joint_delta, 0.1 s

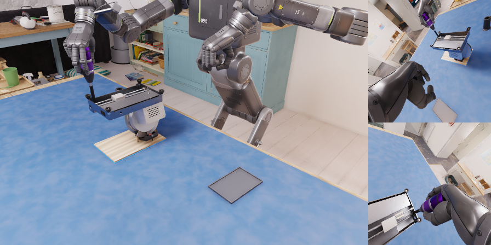R joints 69 7 -35 66 44 -83 1, 630 -32 308, -1 4 -100, 83 56 1, 28, tips 14 28 124, 24 71 125, 6 70 125, -10 43 56, -22 41 51. L joints 69 80 -55 121 90 -67 6, 401 297 322, 0 0 -100, -82 57 0, 3, tips 18 -33 106, 18 -60 108, 7 -43 74, -10 -40 66, -22 -39 59. Torso joints 342. Base. Camera 1058 834 621, -62 -62 -49, -71 70 0

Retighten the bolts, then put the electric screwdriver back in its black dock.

R489496485542428482620485t503533486i498486496m500482493r500500500l500500501 L500500500500500500500499t500500500i500501500m499500500r500500499l500500500 B500500500
